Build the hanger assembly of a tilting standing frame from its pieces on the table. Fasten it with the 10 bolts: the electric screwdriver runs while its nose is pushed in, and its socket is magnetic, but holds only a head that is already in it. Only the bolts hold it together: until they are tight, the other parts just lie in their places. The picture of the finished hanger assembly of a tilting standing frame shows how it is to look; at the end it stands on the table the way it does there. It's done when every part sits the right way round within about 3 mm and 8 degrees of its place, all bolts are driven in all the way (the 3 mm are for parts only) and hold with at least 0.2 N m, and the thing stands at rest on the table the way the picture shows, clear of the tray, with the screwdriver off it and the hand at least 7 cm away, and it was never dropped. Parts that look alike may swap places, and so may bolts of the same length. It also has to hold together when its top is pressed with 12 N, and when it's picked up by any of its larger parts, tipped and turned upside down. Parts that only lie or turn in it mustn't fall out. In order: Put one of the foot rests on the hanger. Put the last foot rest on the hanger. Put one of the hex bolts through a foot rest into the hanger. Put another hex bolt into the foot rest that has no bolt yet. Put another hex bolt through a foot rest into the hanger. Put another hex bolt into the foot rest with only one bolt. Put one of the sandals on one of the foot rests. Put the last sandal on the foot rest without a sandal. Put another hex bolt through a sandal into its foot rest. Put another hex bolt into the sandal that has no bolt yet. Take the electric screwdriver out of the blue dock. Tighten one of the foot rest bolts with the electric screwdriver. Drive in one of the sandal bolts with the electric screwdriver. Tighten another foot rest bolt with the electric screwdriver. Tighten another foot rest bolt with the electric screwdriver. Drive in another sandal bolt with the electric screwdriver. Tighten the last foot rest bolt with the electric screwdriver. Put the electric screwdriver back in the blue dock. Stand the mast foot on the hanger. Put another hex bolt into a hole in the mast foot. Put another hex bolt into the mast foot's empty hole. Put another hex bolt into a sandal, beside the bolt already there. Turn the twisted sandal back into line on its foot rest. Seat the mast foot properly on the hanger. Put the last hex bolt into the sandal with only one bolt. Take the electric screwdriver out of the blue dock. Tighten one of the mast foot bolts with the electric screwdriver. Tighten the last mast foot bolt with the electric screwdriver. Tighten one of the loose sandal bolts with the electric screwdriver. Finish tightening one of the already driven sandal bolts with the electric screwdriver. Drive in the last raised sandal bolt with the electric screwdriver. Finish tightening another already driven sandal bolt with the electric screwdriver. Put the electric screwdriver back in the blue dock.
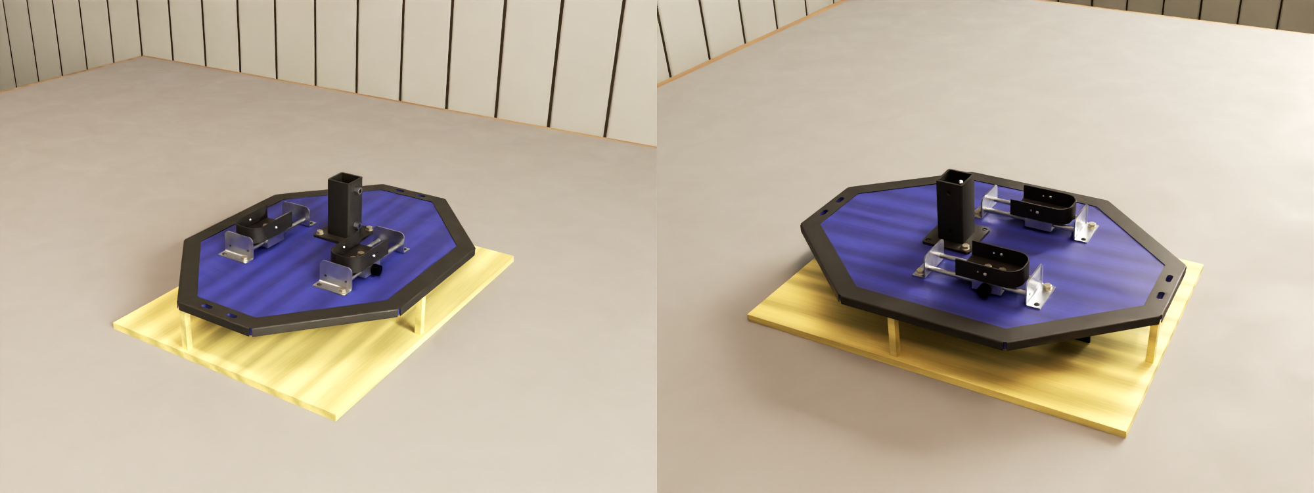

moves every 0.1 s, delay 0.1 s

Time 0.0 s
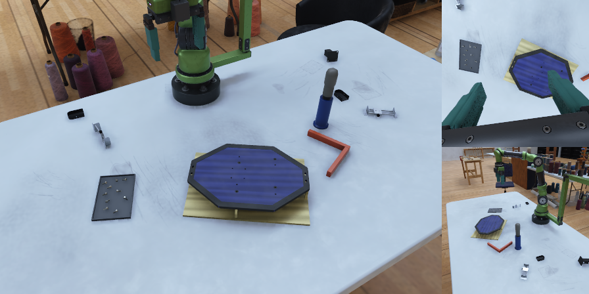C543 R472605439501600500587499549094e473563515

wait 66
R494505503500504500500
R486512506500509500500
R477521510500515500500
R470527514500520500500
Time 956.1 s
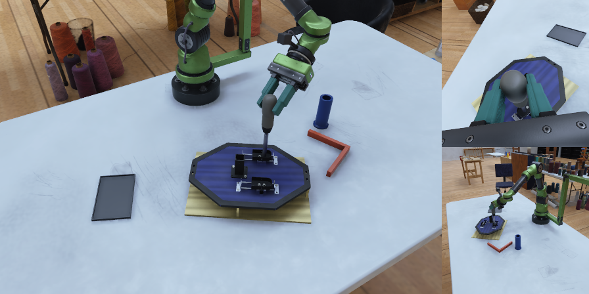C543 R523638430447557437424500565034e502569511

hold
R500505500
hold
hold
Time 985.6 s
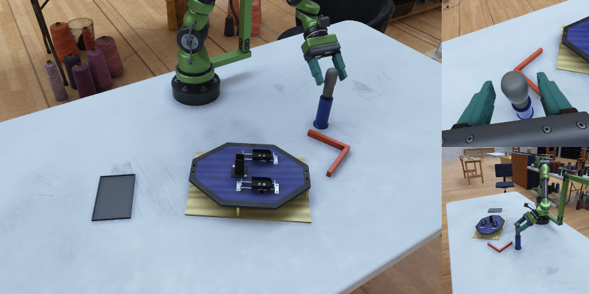C543 R575651481527557423405500467064e502567525

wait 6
R498497506
R496493513
R494488518
R493486520
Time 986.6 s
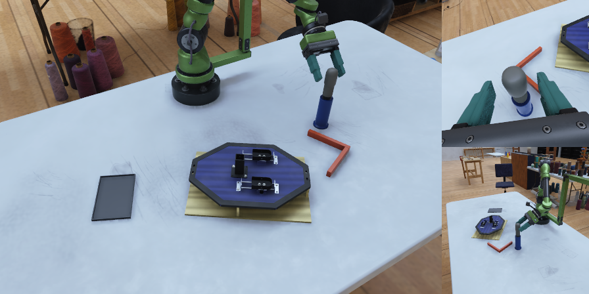C543 R574649484527557423405500467064e500566526

R493485519
R493487517
R495491512
hold
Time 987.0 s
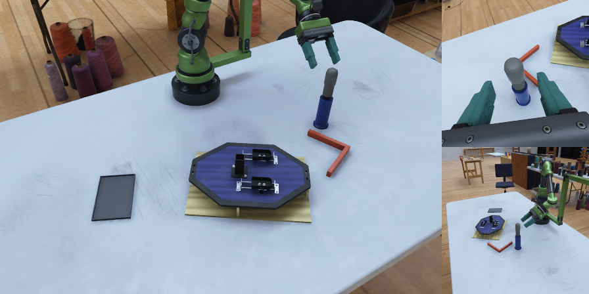C543 R571644492527557423406500467064e494564528

hold
hold
hold
hold
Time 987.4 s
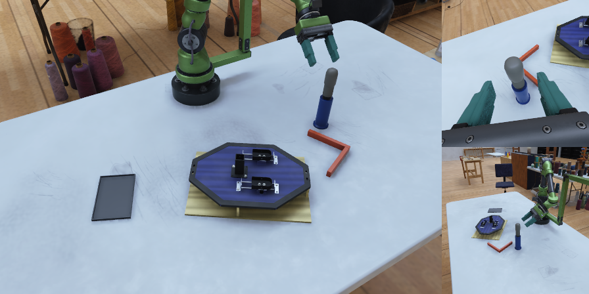C543 R571643493527557423405500467064e493564529

hold
hold
hold
hold
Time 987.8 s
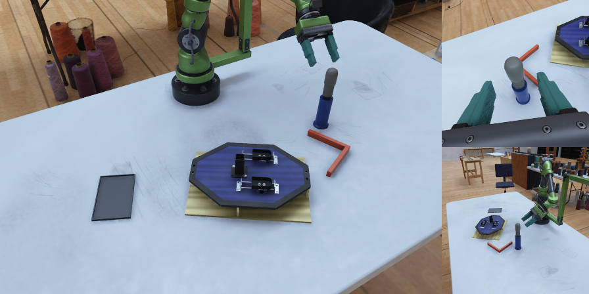C543 R571643493527557423405500467064e493564529

done
